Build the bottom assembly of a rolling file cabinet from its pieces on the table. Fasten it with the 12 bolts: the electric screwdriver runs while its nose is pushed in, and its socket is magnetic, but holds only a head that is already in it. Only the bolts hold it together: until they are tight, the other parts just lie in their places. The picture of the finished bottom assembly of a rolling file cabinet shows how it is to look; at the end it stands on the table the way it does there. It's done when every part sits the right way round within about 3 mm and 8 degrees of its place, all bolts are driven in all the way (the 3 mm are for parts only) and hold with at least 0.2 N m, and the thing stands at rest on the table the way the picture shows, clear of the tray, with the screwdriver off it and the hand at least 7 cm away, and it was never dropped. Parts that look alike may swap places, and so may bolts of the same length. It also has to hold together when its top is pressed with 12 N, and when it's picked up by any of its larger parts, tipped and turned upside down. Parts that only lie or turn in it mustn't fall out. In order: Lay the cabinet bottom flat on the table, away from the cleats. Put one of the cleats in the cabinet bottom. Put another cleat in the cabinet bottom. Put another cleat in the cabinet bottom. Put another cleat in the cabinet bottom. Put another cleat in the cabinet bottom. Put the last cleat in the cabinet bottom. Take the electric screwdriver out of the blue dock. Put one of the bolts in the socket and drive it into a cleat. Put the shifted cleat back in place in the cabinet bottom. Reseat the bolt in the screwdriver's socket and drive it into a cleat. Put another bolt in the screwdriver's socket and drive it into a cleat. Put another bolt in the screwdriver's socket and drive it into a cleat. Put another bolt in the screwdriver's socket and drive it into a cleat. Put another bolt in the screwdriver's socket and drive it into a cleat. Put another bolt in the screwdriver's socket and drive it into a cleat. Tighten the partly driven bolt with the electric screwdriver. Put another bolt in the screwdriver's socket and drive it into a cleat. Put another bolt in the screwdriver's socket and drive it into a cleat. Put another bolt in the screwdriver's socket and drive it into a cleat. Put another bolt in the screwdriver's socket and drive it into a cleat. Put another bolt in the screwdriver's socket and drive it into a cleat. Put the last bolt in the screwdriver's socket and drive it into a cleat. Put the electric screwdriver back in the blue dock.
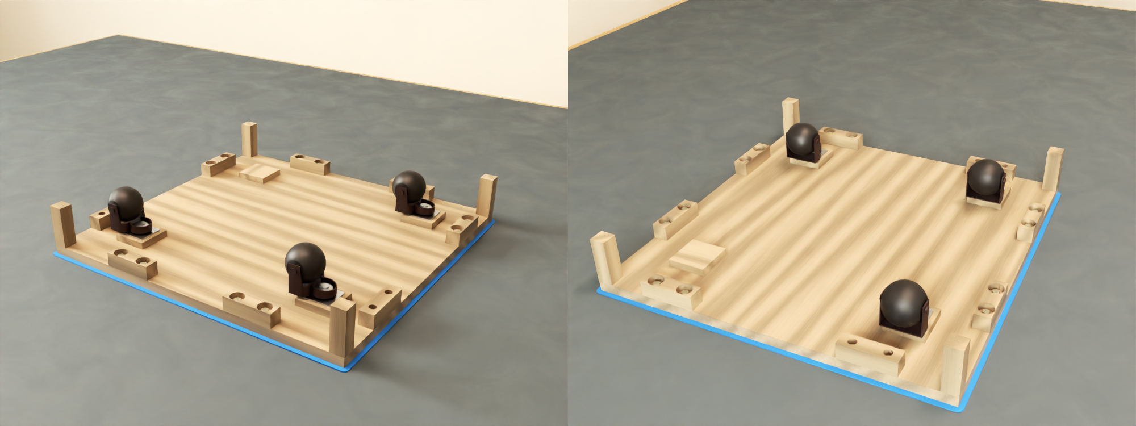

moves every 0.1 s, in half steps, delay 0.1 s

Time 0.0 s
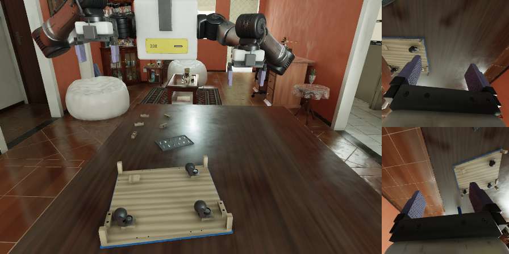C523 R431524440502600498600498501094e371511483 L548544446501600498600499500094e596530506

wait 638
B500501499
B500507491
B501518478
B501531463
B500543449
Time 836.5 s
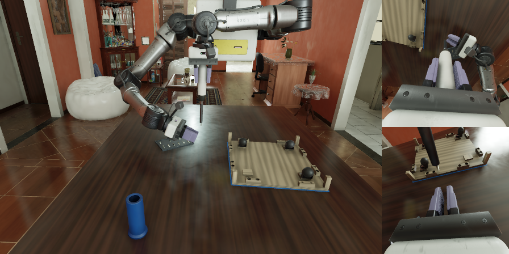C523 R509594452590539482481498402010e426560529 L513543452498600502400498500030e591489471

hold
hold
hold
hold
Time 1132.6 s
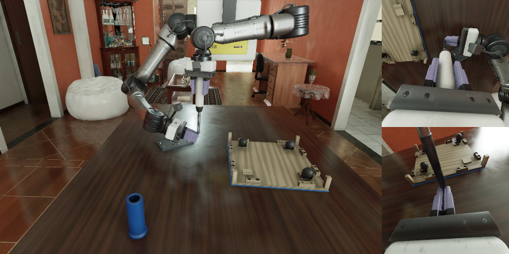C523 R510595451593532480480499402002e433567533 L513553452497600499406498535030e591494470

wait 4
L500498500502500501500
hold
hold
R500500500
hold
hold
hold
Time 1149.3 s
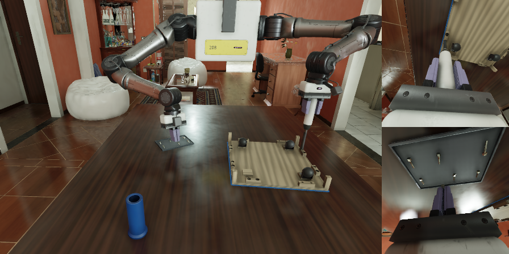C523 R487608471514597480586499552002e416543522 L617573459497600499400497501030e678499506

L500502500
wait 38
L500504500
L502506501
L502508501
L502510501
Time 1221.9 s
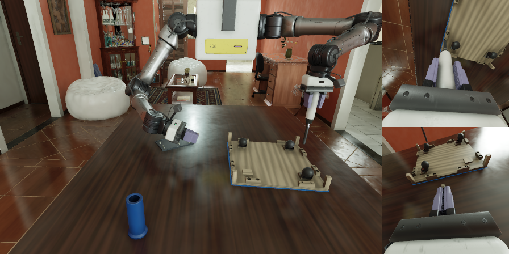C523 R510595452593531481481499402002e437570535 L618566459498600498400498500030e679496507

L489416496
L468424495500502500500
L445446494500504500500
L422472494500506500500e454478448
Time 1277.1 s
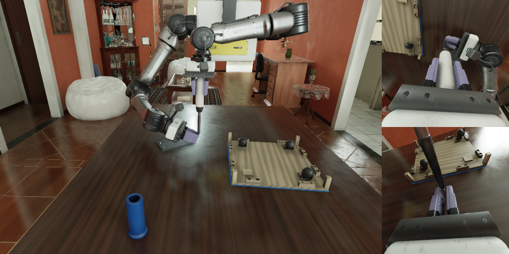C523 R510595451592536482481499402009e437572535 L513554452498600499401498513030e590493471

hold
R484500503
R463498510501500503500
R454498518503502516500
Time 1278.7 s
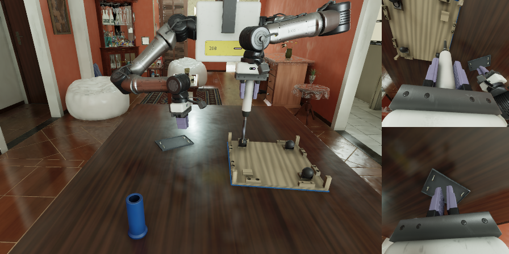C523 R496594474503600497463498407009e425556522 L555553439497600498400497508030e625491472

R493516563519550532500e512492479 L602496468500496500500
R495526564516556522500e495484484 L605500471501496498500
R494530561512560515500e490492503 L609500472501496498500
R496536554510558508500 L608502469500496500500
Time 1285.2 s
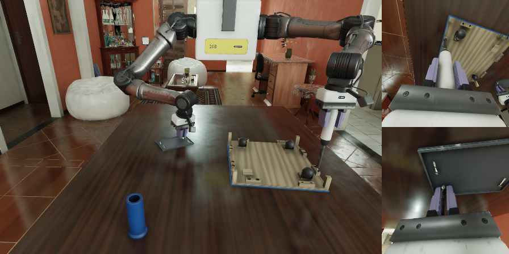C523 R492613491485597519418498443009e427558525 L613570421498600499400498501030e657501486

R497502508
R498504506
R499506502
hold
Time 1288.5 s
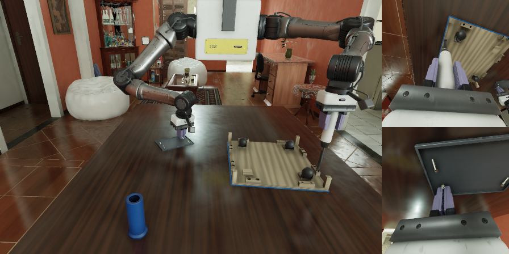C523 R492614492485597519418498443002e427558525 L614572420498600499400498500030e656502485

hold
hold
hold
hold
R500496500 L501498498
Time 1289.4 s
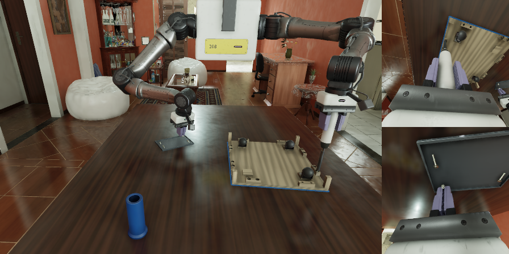C523 R492611492485597519417498444002e426557525 L614572420497600499400497501030e657502486

R502486501 L499502502
L501502503
R500500500
hold
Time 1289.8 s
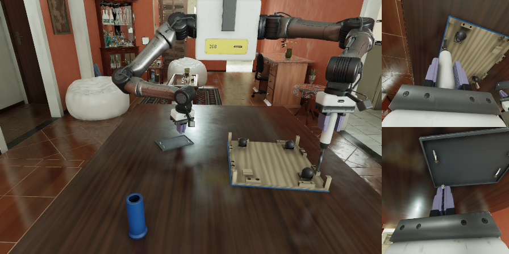C523 R492608492485597519417498444002e426556525 L613573420498600498400498501030e657502486

L500502500
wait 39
L500504500
L500506500
L500510500
L498512499
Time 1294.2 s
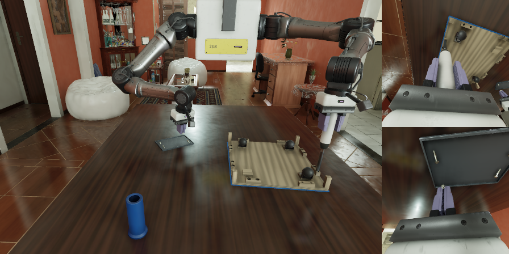C523 R492608492485597519417498444002e426556525 L613573420498600498400498500030e657503486

hold
hold
L500508500
hold
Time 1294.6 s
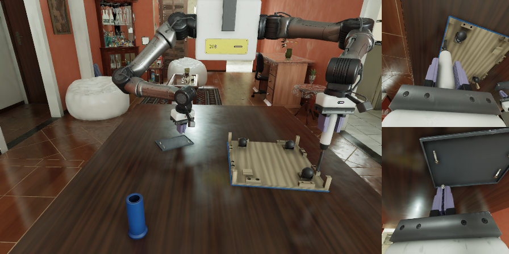C523 R492608492485597519417498444002e426556525 L613574420498600499400498500030e656503485

hold
L500508500
hold
hold
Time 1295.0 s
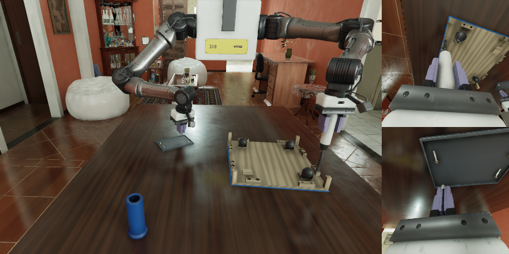C523 R492608492485597519417498444002e426556525 L613574420498600499400498500030e656503485

hold
hold
hold
hold
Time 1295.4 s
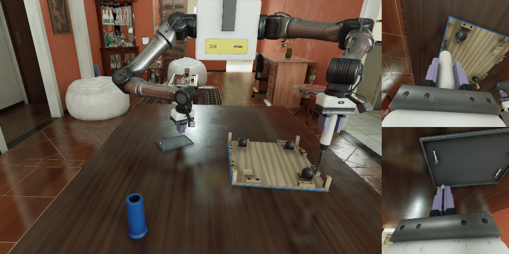C523 R492608492485597519417498444002e426556525 L613574420498600499400498500030e656503485

hold
hold
hold
L500508500
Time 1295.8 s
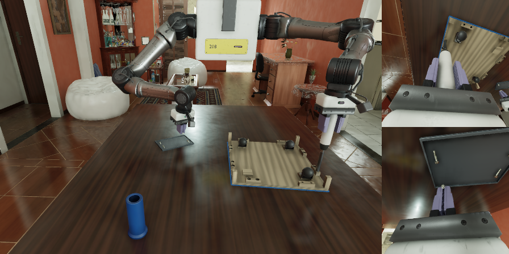C523 R492608492485597519417498444002e426556525 L613574420498600499400498500030e656503485

hold
hold
hold
hold
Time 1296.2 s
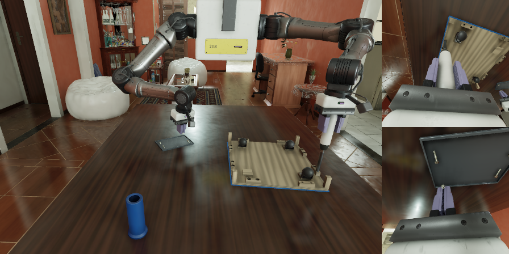C523 R492608492485597519417498444002e426556525 L613574420498600499400498500030e656503485

hold
hold
hold
hold
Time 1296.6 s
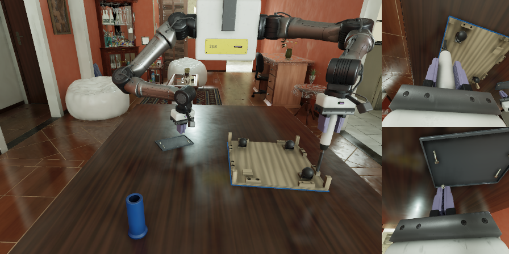C523 R492608492485597519417498444002e426556525 L613574420498600499400498500030e656503485

hold
hold
L498506499
hold
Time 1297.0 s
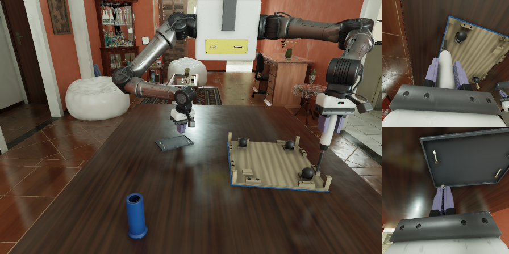C523 R492608492485597519417498444002e426556525 L613574420498600499400498500030e656503485

R501500498
R505492480500492500500 L500506500
R509484456498480499500 L500508500
R514474429496468499500
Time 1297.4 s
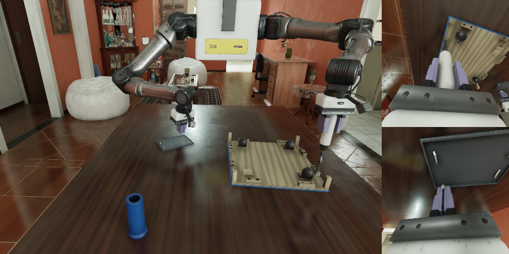C523 R492608491485597519419498442002e426556524 L613574420498600499400498500030e656503485

R517468413497458497500
R521466403496454494500
R524468400491452489500
R526474405486452478500
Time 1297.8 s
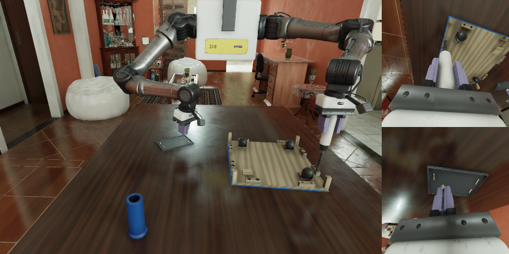C523 R496602475483598512437499422002e432553512 L613574420498600499400498500030e656503485

R526478412483454469500 L499508502
R524482426482460460500
R521486439481468451500
R519490458481478445500
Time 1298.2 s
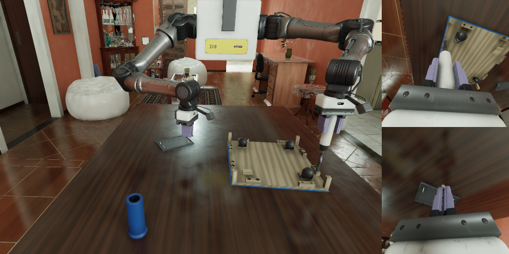C523 R502597457501600499465499406002e433548507 L613574420498600499400498500030e656504485

R518494472483484439500 L497506501
R518496485484488437500
R518498491484490435500
R517502500486494436500 L500508500
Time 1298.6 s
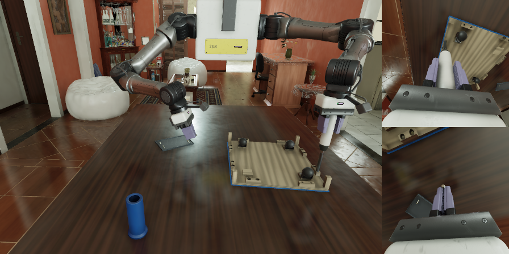C523 R506594450541591489478499402002e428550514 L613574420498600499400498500030e656503485

R515504505488498437500
R513506506488500437500 L500506500
R509504505487500439500
R507502504490500450500 L500506500
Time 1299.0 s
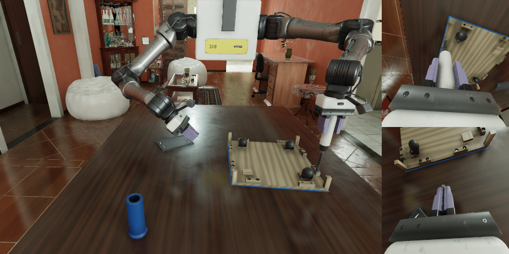C523 R509594450576563484481499402002e426556524 L613575420498600499400498500030e656504485

R507502504493500464500 L500508500
R504502501496498480500
L500508500
hold
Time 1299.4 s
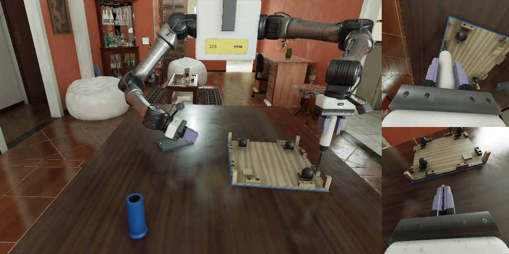C523 R509595451591538482481499402002e430564531 L613575420498600499400498500030e656504485

hold
R501500503
hold
hold
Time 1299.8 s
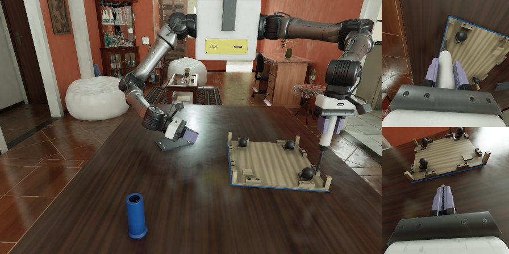C523 R509595451591538482481499402002e431564531 L613575420498600499400498500030e656504485

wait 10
L500502500
L500492500
L500482500
L500474500
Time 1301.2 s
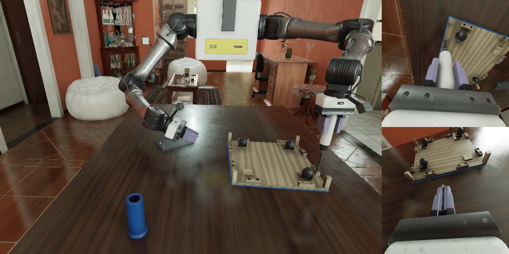C523 R509595451591538482481499402002e431564531 L613574420498600499400498500030e656503485

L501462498
L501462498
L500472500
L498484499
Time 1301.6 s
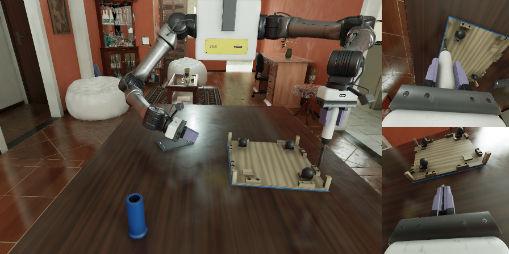C523 R509595451591538482481499402002e431564531 L614568420498600498400498500030e657501486

hold
hold
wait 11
L500496500
L500478500e502482501
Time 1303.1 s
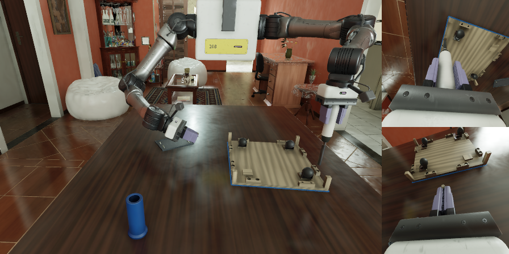C523 R509595451591538482481499402002e431564531 L613567420498600498400498501030e657500486

L499452502
L496428499
L492418499
L471424505500502500500
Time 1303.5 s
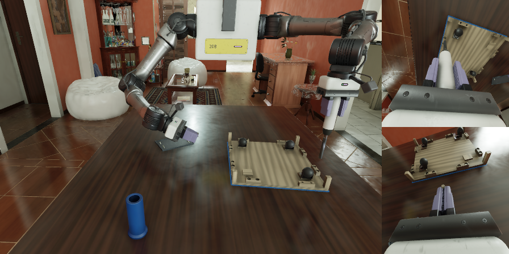C523 R509595451591538482481499402002e431564531 L613559421498600498400498501030e658496486

L450442517500504500500e486468493
Re503506503 L423466526502506501500
L409482532502508501500
L398494531500508500500
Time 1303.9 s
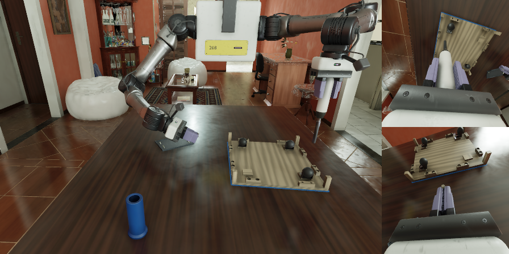C523 R509595451591538482481499402002e430566531 L604547423498600498400498503030e656489485

L397506530500508500500
L396502532499508502500
L398500531499508502500
L400496531500508500500e440494473
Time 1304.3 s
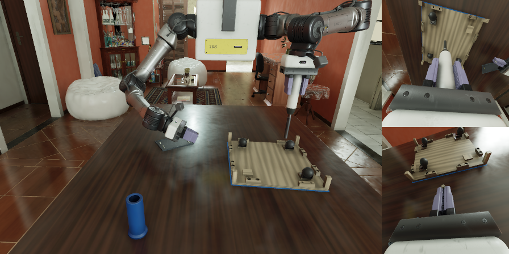C523 R509595451591538482481499402002e431565531 L583547430498600499400498509030e646489480

L398494532500508500500
L398496531500508500500
L399502529500508500500e426500476
L399500529500508500500
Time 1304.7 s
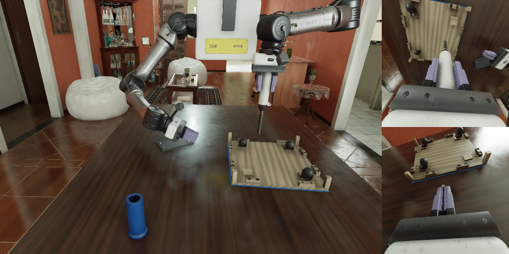C523 R509595451591538482481499402002e431565531 L562546437498600499401498514030e633488474

L398496532500508500500
L398496532500508500500e418498487
L398500532499508502500
L398500532499508502500
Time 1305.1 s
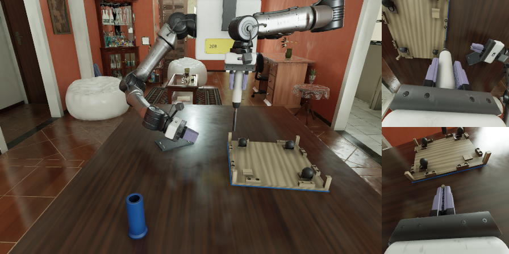C523 R509595451591538482481499402002e431565531 L541546443498600499402498520030e616488471

L400500533500510500500e410500497
L407500531500508500500
L416498528500506500500
L442504520500504500500
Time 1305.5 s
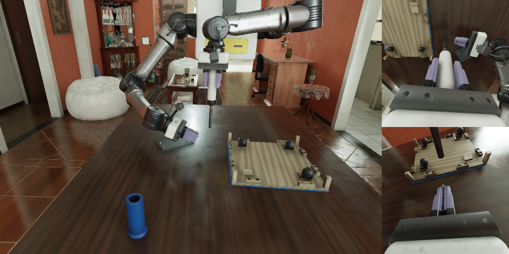C523 R509594451591538482481499402002e431564531 L521546450498600499403498526030e598489470

L469510510
hold
hold
hold
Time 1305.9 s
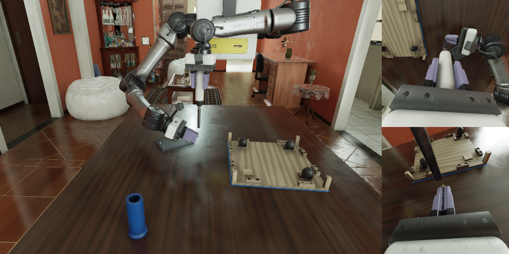C523 R509595451591538482481499402002e431565531 L512548453498600499404498528030e591490471

hold
hold
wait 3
L498500499
hold
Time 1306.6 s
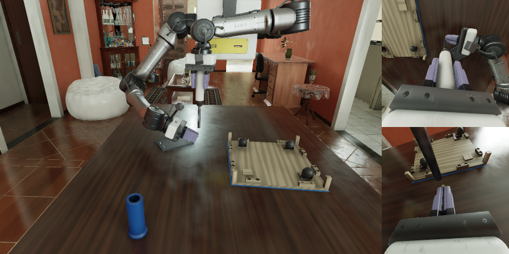C523 R509595451591538482481499402002e431564531 L513548453498600499404498528030e591490470

hold
L500498500
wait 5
L500506500
L499514497
L499518497
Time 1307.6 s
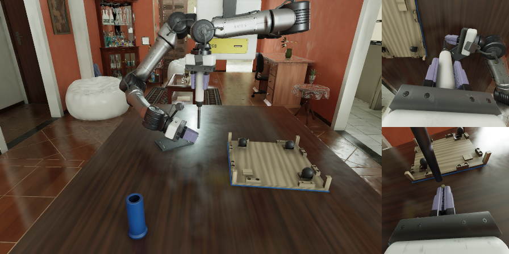C523 R509595451591538482481499402002e431564531 L512549453498600499404498528030e591491470

L497516497
L499510497
L499504497
hold
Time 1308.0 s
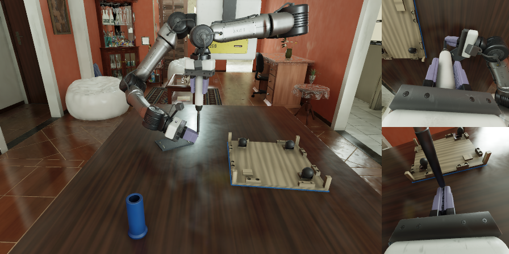C523 R509595451591538482481499402002e431565531 L512552452498600499404498528030e590493471

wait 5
L500498500
hold
hold
hold
hold
L500502500
L500504500
L500506500e500498500
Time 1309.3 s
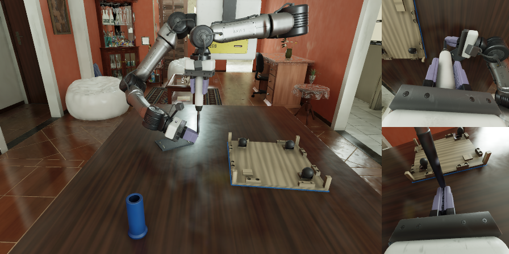C523 R509595451591538482481499402002e431564531 L512553452498600499404498528030e590493471

R500498500e498504499 L498504499
R501498498500496500500 Le500496500
R501498498500492500500e500506487
R501494496499490497500 Le502492501
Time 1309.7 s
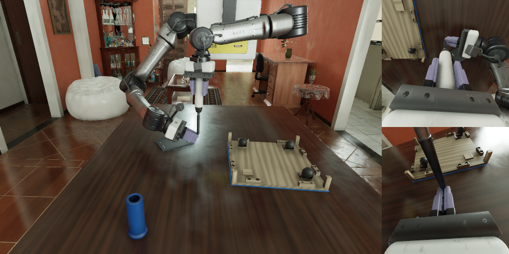C523 R509595452591538484483499402002e432565531 L512553452498600499404498528030e589494471

R503502499501492498500
R502494501500502500500
R500498500500510500500
R499498502500512500500
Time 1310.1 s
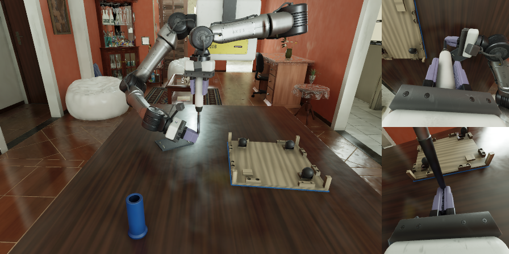C523 R510595451591539485485499401002e432565530 L512553452498600499404499528030e589493471

R499500502500512500500
R502500501498514499500
R501498498499510497500
R500498500501502498500
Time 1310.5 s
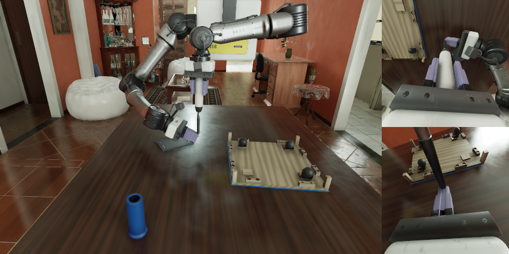C523 R510595451589538477475498403000e431565533 L512553452498600500404498528030e589493471

R501498498500494500500
R501498498500490500500
R501498498500490500500
hold
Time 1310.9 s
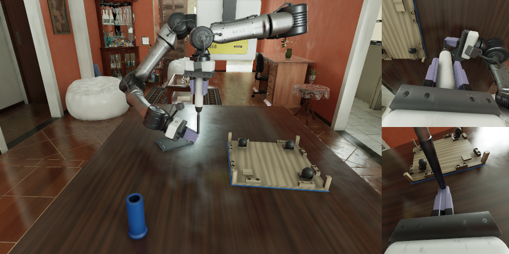C523 R509595451590538480479499402000e431565532 L512553452498600499404498528030e589493471

hold
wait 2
L500500500
hold
hold
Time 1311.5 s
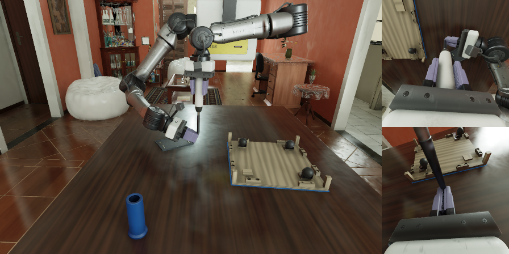C523 R510595451591538482481499402002e431565531 L512553452498600499404498528030e589493471

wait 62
L500496500
L500492500
L500484500
L500478500
L500472500
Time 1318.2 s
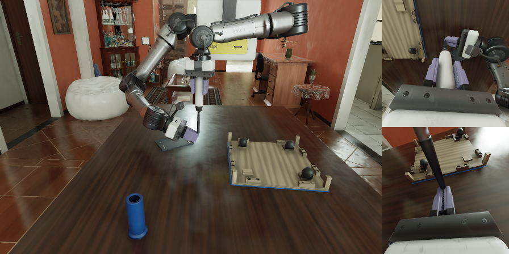C523 R510594451591538482481498402002e431565531 L512552452498600499404498528030e590492471

L501476498
hold
L500494500
hold
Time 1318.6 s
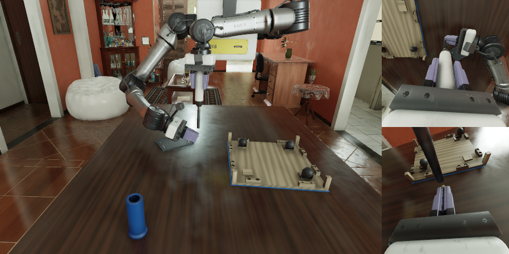C523 R510594451591538482481499402002e431565531 L512548452498600499404498528030e590490471

L500498500
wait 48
L500502500
L500508500
L500514500
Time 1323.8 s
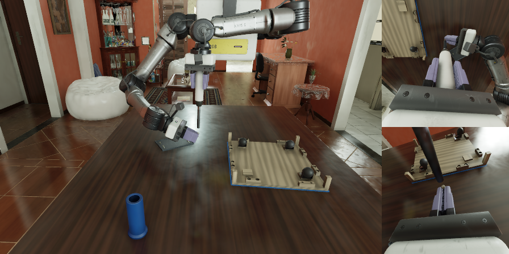C523 R510594451591538482481499402002e431565531 L512548452498600499404498528030e590490471

L500518500
L501516498
hold
hold
